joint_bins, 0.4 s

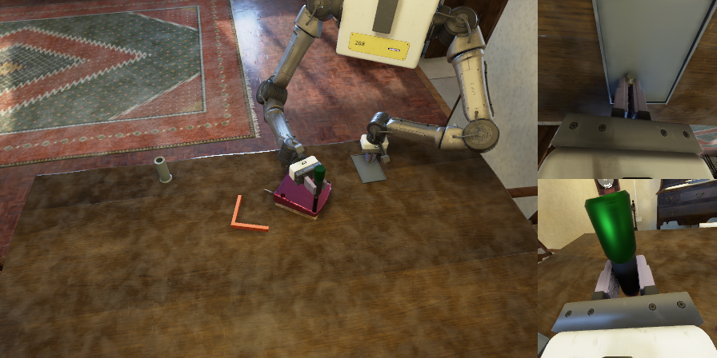R joints 30 22 -42 85 -74 16 -69, 625 -43 183, 64 77 0, 77 -64 0, 29. L joints 56 30 -109 122 45 -79 -56, 275 83 15, 1 -1 -100, 39 -92 1, 5. Torso joints 615. Base. Camera 1345 87 1095, -59 -24 -77, -37 93 -1

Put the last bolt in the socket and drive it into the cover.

127 127 129 127 129 129 126 48 128 128 128 128 128 128 128 0 128 128 128 128
